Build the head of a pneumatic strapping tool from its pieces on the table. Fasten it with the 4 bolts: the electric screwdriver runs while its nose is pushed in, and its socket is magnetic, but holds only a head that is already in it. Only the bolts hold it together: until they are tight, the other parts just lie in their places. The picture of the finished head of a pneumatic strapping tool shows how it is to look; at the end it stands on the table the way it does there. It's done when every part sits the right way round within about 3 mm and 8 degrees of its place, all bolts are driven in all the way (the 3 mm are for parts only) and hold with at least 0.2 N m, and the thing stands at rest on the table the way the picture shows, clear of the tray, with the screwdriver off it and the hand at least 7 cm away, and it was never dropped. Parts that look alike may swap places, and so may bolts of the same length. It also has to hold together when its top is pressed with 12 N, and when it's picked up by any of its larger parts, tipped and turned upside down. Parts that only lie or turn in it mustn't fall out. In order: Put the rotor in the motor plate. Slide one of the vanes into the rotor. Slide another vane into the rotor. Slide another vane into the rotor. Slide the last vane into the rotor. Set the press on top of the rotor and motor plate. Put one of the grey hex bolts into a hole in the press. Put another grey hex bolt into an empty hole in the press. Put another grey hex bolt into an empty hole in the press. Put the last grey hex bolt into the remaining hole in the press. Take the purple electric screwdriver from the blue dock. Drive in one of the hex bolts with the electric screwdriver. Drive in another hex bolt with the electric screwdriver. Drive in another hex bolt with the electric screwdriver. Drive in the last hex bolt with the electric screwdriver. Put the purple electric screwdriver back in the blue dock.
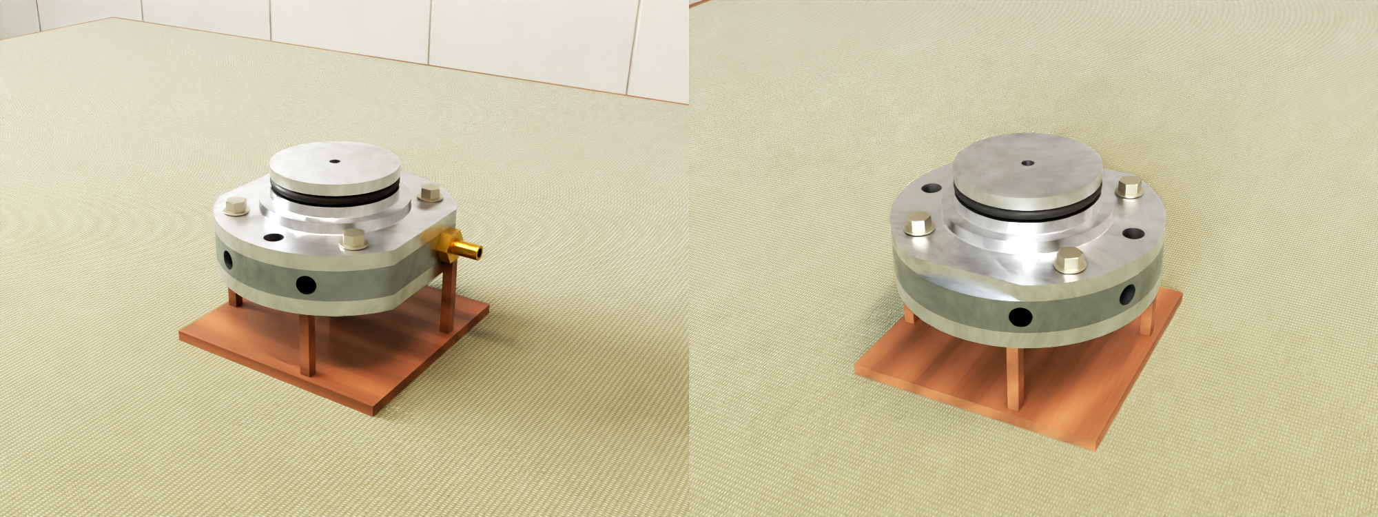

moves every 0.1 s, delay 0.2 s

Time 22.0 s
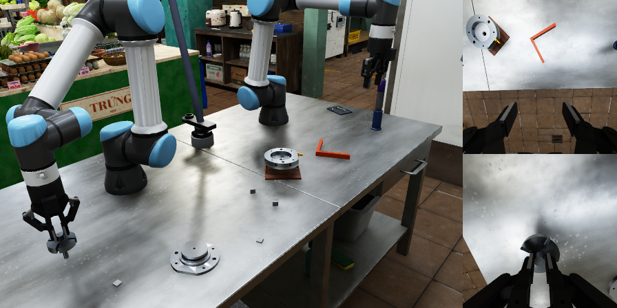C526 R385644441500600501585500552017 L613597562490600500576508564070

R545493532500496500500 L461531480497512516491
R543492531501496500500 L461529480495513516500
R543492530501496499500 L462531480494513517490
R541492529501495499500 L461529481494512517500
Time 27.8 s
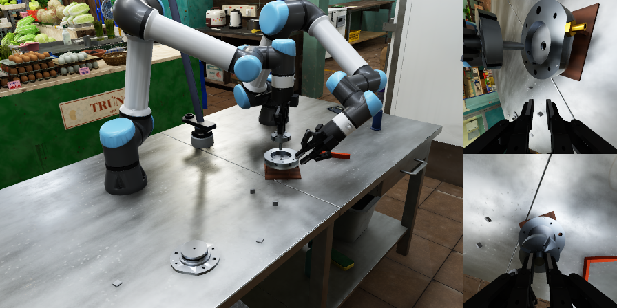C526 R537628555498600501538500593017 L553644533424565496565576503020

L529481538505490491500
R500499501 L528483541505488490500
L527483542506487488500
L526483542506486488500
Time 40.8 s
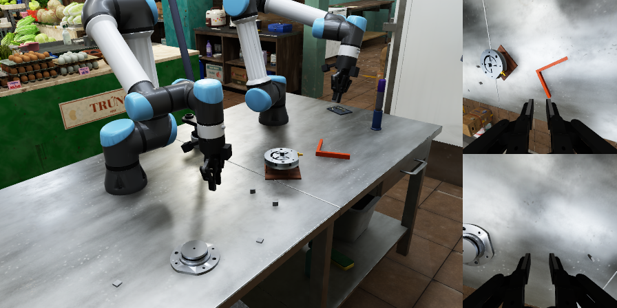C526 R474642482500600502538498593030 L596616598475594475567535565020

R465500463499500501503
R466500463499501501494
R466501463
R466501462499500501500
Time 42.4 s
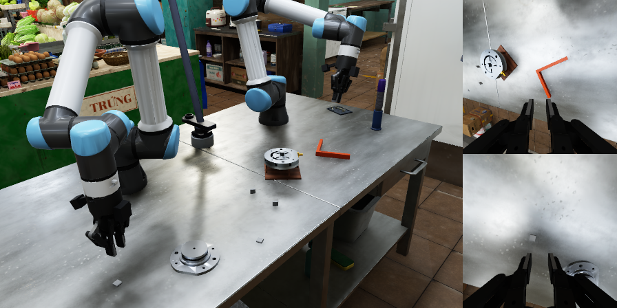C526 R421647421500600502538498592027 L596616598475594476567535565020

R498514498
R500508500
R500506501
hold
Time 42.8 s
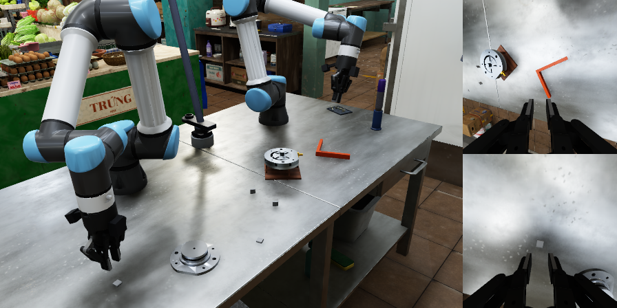C526 R419653420500600501538499592027 L596616598475594476567535565020

hold
hold
R501500500
hold
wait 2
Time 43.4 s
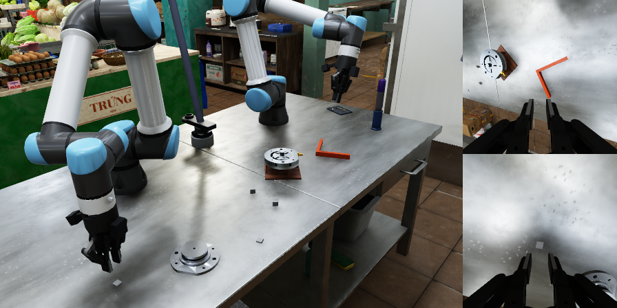C526 R420653420500600501538499592027 L596616598475594476567535565020

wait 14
R500502500500496500500
R501504501500488500500
R502506502500479500500
R502508502500472500500
R502509502500467500500
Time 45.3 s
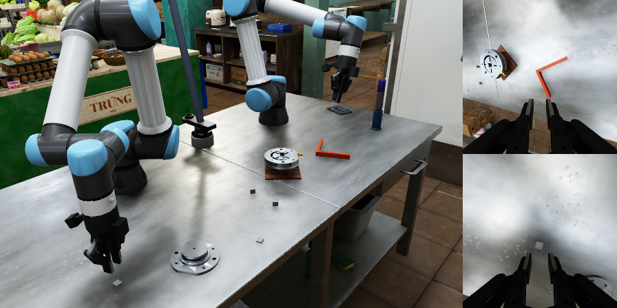C526 R420655420500600501522499598027 L596616598475594476567535565020

R502507502500465500500
R501507502499464500500
R501507502499464500500
R501508502500465500500
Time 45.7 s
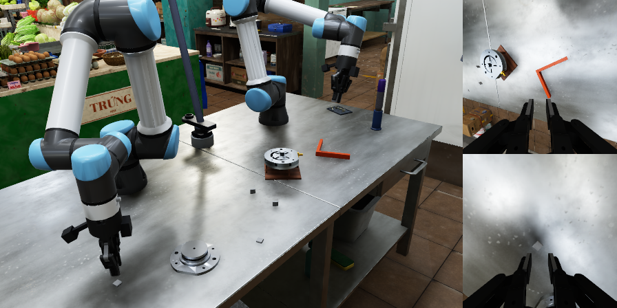C526 R421658421500600501471499596027 L596616598475594476567535565020

R502508502500465500500
R501508502500470500500
R501506501500476500500
R501505500500484500500
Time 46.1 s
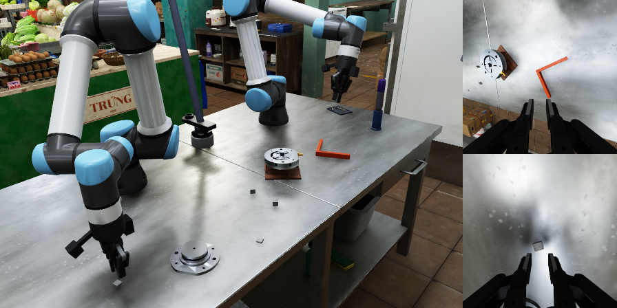C526 R421662422500600501425499566027 L596616598475594476567535565020

R501505500500490500500
R500505500500495500500
R500504500
R500502500
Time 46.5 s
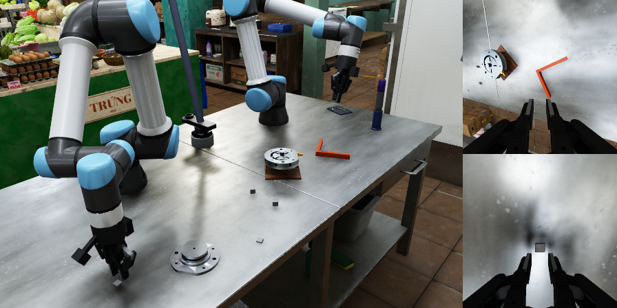C526 R421664422500600501417499555027 L596616598475594476567535565020

hold
hold
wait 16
R500502500
R499504500
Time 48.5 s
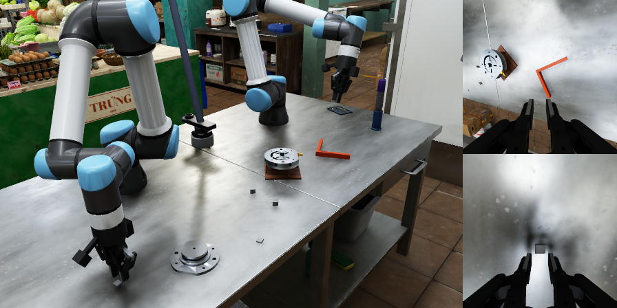C526 R421665422500600501417499556027 L596616598475594476567535565020

R499505500
R500505500
R500505500
R500504500
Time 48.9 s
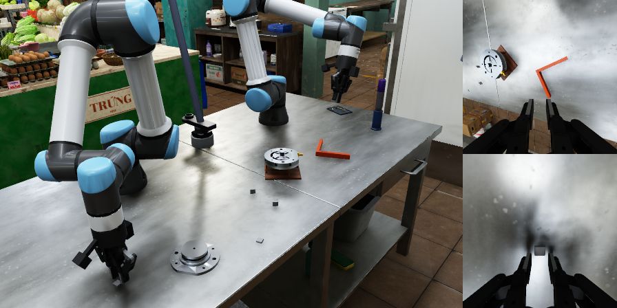C526 R421667422500600501417499556027 L596616598475594476567535565020

R500504500
R501504500
R500500500
hold
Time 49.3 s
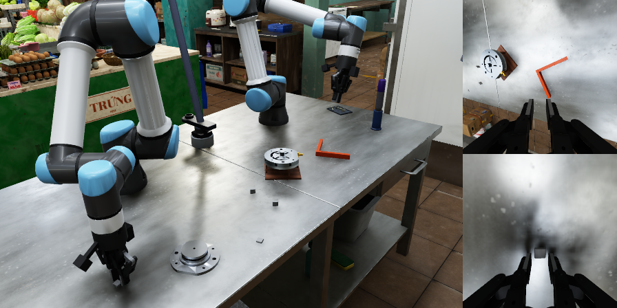C526 R421668422500600501417500556027 L596616598475594476567535565020

hold
hold
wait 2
R500500500500500500473
hold
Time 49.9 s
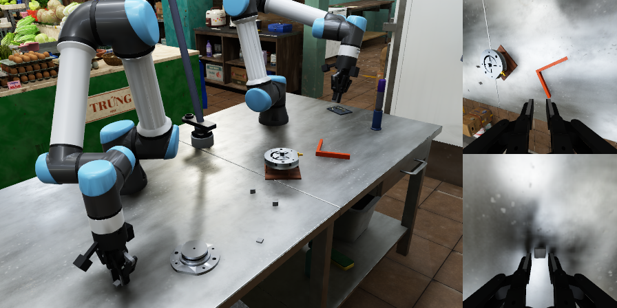C526 R421668422500600501417499556027 L596616598475594476567535565020

hold
hold
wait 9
R501495501500501500500 L497499496
R503486503 L492498489499500501503
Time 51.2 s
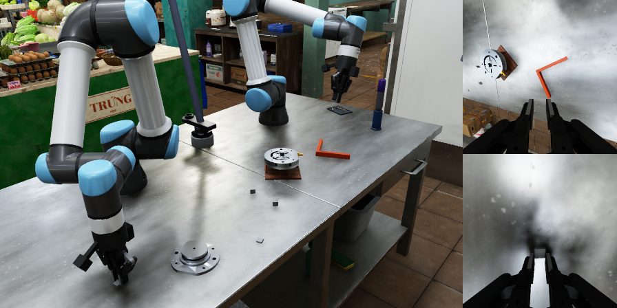C526 R421667422500600501417499556016 L596616598475594476567535565020

R510481508501505499500 L485498479497500503503
R518481516502510498500 L478497469495500505503
R527484525503516498500 L473496462494500507495
R534486530504520497500 L471494460493500508493
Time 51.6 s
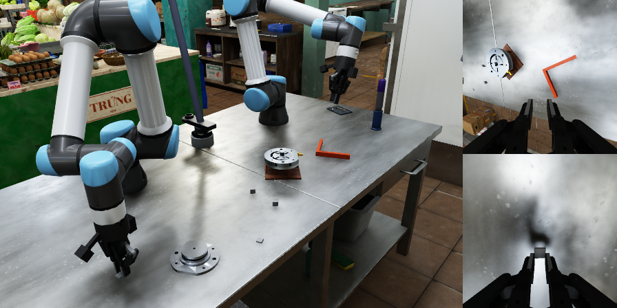C526 R425661426501600502422500562016 L590615589472592472566540564024

R537487533505522497500 L471494459491500509500
R538486535506524496500 L469494459490499510500
R538485535507527496500 L469494459491499510500
R538486535508528497500 L469493458491500509500
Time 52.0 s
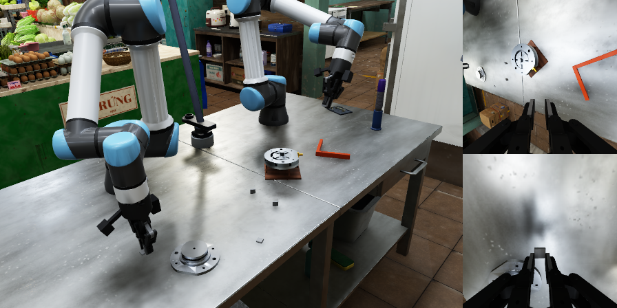C526 R442654442507600507450497587016 L576612569460583461559556558017

R539486536509529497500 L470496460491500509500
R539487536510530497500 L471501463492499508503
R540487536511532498500 L475506468494499506500
R539487534512532499500 L480510477496500504494
